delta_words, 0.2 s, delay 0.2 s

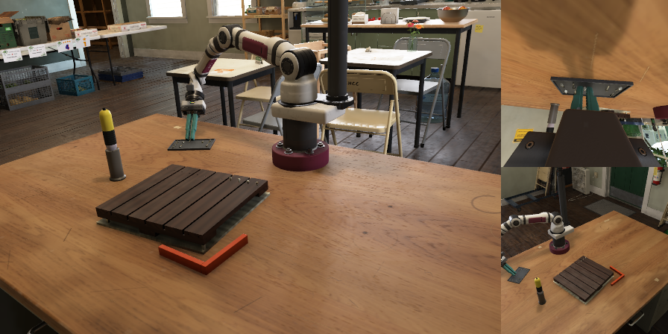R -245 485 1472, -10 70 -70, 99 -1 -15, 6. Camera 506, -3 38 92, 100 7 0

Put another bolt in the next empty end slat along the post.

R right 15 up 31 near 47 tipaway 11 cw 2 tipright 2 close 6
